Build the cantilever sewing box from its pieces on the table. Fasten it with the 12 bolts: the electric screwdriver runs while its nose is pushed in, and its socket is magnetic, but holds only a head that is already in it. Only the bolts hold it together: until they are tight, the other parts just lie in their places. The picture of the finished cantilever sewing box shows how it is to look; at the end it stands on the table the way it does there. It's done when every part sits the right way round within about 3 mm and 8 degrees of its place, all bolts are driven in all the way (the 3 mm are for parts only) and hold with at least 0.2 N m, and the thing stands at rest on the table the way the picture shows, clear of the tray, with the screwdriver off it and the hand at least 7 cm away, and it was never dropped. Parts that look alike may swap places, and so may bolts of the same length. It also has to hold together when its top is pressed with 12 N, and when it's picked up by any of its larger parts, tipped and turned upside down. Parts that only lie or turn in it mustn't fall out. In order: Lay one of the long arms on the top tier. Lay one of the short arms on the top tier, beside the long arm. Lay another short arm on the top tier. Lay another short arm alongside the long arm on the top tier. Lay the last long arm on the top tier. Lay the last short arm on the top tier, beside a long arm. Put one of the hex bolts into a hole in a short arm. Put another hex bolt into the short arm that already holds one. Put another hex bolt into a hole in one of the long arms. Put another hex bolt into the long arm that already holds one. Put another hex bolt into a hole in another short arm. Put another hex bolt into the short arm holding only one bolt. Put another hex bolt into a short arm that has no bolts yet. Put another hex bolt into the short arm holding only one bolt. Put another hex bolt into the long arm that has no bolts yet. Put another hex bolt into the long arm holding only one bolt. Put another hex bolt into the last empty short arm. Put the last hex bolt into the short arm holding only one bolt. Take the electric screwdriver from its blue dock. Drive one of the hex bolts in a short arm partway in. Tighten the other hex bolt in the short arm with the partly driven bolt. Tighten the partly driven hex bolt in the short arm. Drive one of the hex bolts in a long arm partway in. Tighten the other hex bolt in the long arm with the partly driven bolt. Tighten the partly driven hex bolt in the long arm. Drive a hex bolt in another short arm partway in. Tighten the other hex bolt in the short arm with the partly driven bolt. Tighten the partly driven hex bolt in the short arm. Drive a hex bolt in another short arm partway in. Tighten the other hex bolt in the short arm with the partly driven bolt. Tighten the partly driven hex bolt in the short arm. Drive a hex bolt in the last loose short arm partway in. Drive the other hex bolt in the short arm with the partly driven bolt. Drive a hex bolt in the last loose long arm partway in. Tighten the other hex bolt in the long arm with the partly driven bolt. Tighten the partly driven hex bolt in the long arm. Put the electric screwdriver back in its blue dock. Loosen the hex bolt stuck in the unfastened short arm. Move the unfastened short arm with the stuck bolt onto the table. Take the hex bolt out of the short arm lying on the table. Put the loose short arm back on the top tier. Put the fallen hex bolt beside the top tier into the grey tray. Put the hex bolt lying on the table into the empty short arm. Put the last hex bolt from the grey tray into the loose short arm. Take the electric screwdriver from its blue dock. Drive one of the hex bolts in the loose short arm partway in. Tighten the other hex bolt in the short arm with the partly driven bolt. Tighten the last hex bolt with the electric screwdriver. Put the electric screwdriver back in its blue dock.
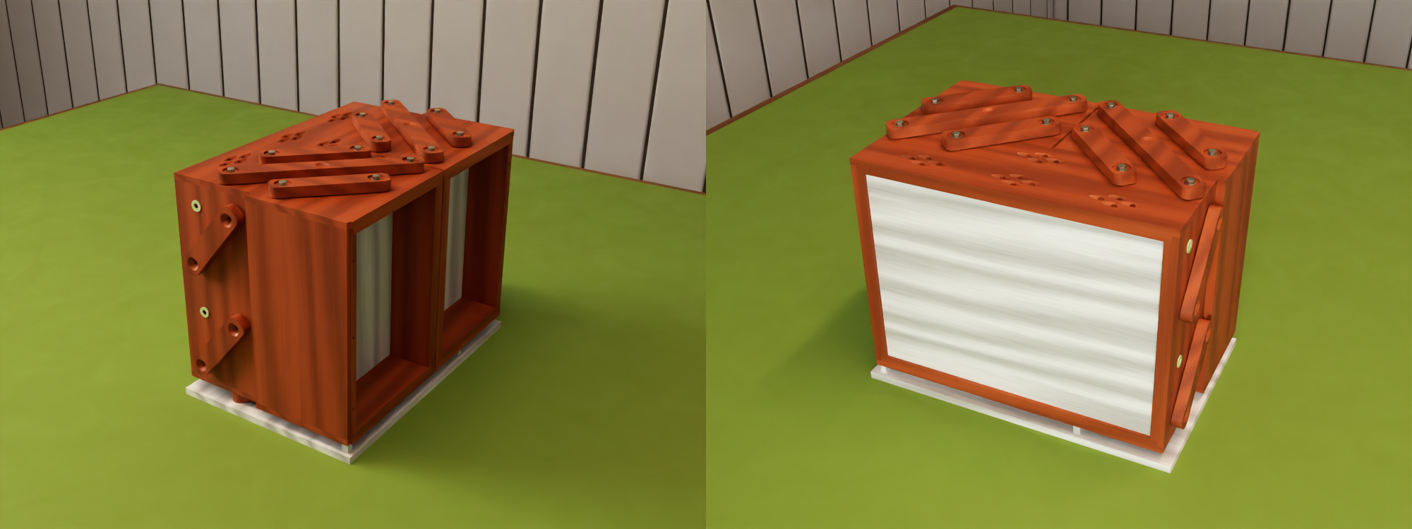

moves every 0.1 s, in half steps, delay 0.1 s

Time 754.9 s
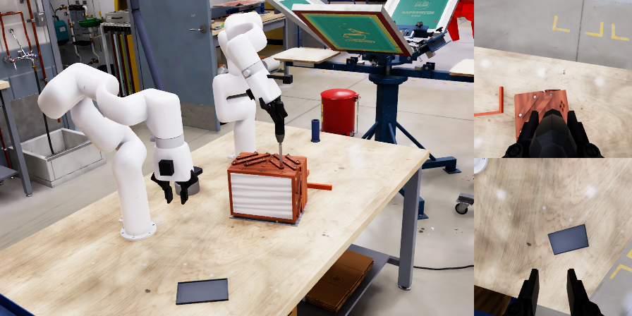C523 R447658557501600500598500478034e363594624 L524631641546586478455501411035e490586762

hold
hold
hold
hold
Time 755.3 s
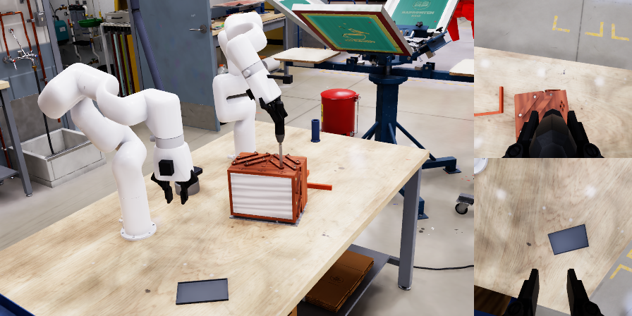C523 R447658557501600500598500478034e363594624 L524631641546586478455501411035e490586762

hold
hold
hold
hold
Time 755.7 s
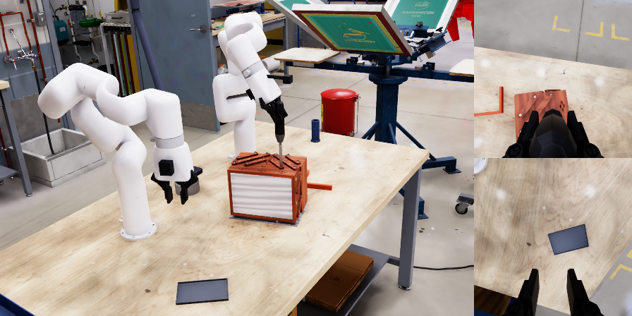C523 R447658557501600500598500478034e363594624 L524631641546586478455501411035e490586762

hold
hold
hold
hold
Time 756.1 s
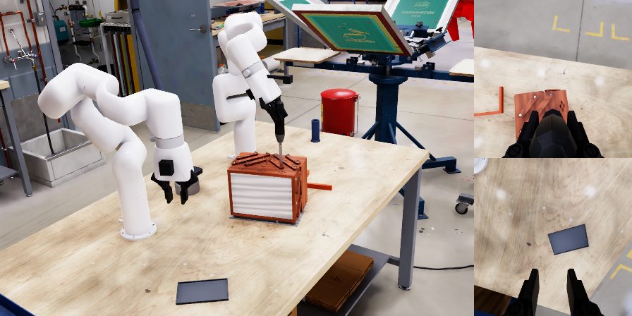C523 R447658557501600500598500478034e363594624 L524631641546586478455501411035e490586762

hold
hold
hold
hold
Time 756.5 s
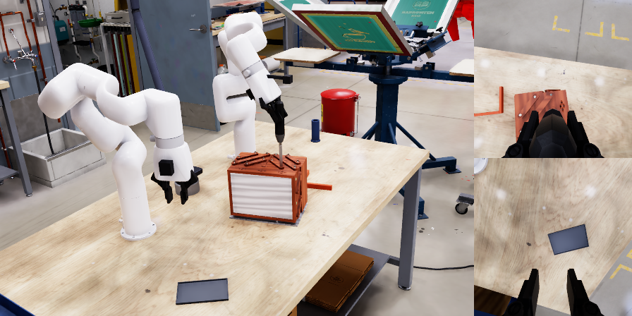C523 R447658557501600500598500478034e363594624 L524631641546586478455501411035e490586762

L500496500
L500488500
L502478500
L504466498
